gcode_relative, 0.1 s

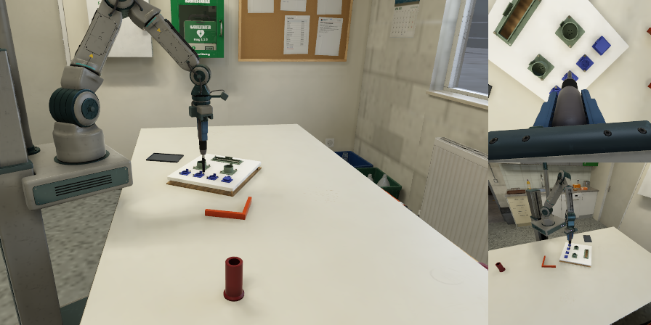R 473 -74 191, 1 0 -100, -25 -97 0, 34. Base. Camera -253 -1186 569, 60 72 -34, 77 -64 2

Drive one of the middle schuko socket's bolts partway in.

G91 G1 X-0.4 Y-0.1 Z-1.5 A0.2 B0.0 C0.2 S24.4
